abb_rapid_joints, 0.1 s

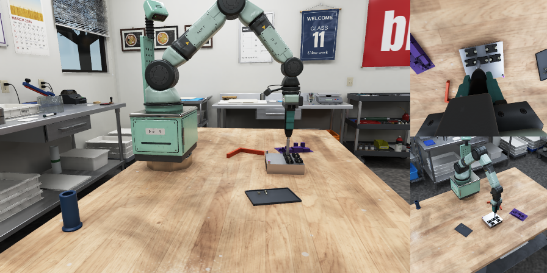R joints -8 41 0 101 1 38 4, 493 39 174, 0 1 -100, 5 -100 -1, 33. Camera 391 -1065 372, -21 95 -22, 98 21 -2
MoveAbsJ [-8.1,41.2,-0.4,101.0,1.0,37.8,4.1], vmax, fine, tool0;
g_MoveTo 33.2;

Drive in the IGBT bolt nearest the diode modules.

MoveAbsJ [-8.3,41.6,-0.6,101.1,0.8,37.2,4.4], vmax, fine, tool0;
g_MoveTo 0.1;
